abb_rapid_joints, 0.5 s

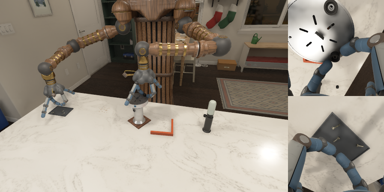R joints 79 74 -94 91 74 -86 109, 618 -604 819, 0 0 -100, -11 -99 0, 8, tips 0 -14 163, 145 0 158, 0 14 162, -146 0 157. L joints 29 83 -90 109 83 -93 133, 606 23 939, 0 0 -100, -59 -81 0, 31, tips 0 25 162, 141 0 162, 0 -25 162, -136 0 166. Torso joints 287. Base. Camera 1384 189 1434, -83 -18 -53, -19 98 -5
T_ROB_R: MoveAbsJ [78.9,74.1,-93.7,90.7,74.0,-86.4,109.3], vmax, fine, tool0;
T_ROB_R: g_MoveTo 8.3;
T_ROB_R: Set_thumb [0.0,-13.9,163.1];
T_ROB_R: Set_index [145.5,0.0,157.8];
T_ROB_R: Set_middle [-0.3,14.0,162.5];
T_ROB_R: Set_ring [-145.7,0.0,157.3];
T_ROB_L: MoveAbsJ [29.4,82.9,-89.7,109.1,83.3,-92.5,133.3], vmax, fine, tool0;
T_ROB_L: g_MoveTo 30.5;
T_ROB_L: Set_thumb [0.0,25.1,162.4];
T_ROB_L: Set_index [141.4,-0.1,161.8];
T_ROB_L: Set_middle [-0.1,-25.0,162.1];
T_ROB_L: Set_ring [-136.4,-0.1,165.8];
Set_torso [287.4];
Set_base [0.0,0.0,0.0];

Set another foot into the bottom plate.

T_ROB_R: MoveAbsJ [78.9,74.1,-93.7,90.8,74.0,-86.4,109.3], vmax, fine, tool0;
T_ROB_R: g_MoveTo 8.4;
T_ROB_R: Set_thumb [0.0,-14.3,162.3];
T_ROB_R: Set_index [145.8,0.0,157.6];
T_ROB_R: Set_middle [-0.3,14.3,162.7];
T_ROB_R: Set_ring [-145.8,0.0,157.3];
T_ROB_L: MoveAbsJ [30.3,84.6,-87.3,110.0,85.8,-94.3,133.3], vmax, fine, tool0;
T_ROB_L: g_MoveTo 32.9;
T_ROB_L: Set_thumb [0.0,25.8,162.9];
T_ROB_L: Set_index [146.2,-0.1,157.1];
T_ROB_L: Set_middle [-0.1,-25.7,162.7];
T_ROB_L: Set_ring [-144.9,-0.1,158.5];
Set_base [0.1,0.1,0.0];
